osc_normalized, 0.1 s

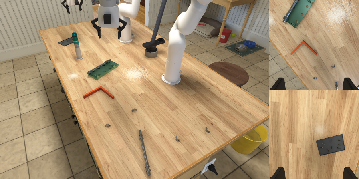R 422 -500 270, 0 0 -100, 100 9 0, 89. L 434 234 356, 4 0 -100, -86 51 -4, 89. Camera 769 1074 771, -38 -65 -66, -87 50 0

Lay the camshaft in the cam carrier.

[0.000, 0.000, 0.000, 0.000, 0.000, 0.000, -1.00, 0.118, 0.120, -0.077, -0.021, -0.005, 0.319, -1.00]
